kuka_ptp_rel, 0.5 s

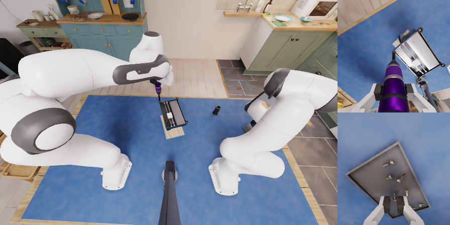R joints -23 24 -17 145 30 14 28, 373 -672 28, 0 1 -100, -100 9 0, 12. L joints 17 -14 16 126 4 67 5, 464 92 384, 1 -1 -100, -42 -91 0, 37. Camera -89 3 901, 55 2 -83, 4 -100 0

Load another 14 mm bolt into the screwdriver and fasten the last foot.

R: PTP_REL {A1 -1.56, A2 1.47, A3 1.80, A4 -0.38, A5 1.34, A6 -1.24, A7 -1.68}
L: PTP_REL {A1 0.00, A2 -0.22, A3 -0.20, A4 0.69, A5 0.38, A6 -0.74, A7 -0.42}
L: GRIP(0.0)
